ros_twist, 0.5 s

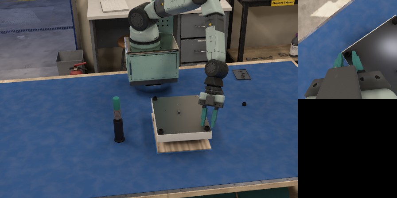R 558 162 110, 47 -23 -85, -45 -89 -1, 30. Camera 1823 -196 1024, -85 8 -52, 11 99 -3

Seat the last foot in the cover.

twist: {linear: {x: -0.003, y: 0.003, z: 0.022}, angular: {x: 0.00, y: 0.00, z: 0.00}}
gripper: {position: 0.030}
